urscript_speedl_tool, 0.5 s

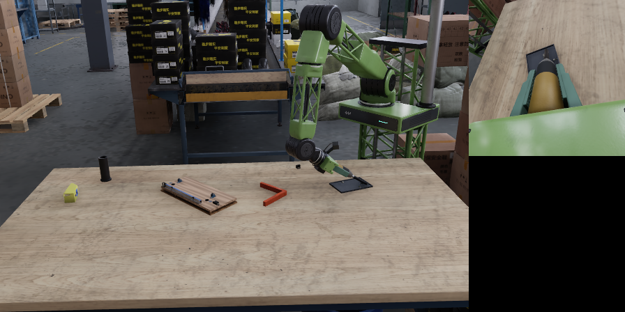R 416 769 1743, 78 57 27, 28 7 -96, 34. Base. Camera 845, -1 37 93, 100 3 0

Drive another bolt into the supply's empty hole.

speedl(in_tool([-0.021, 0.002, 0.004, 0.01, 0.22, -0.13]), a=5)
rq_move(196)
set_base([0.000, 0.000, 0.000])
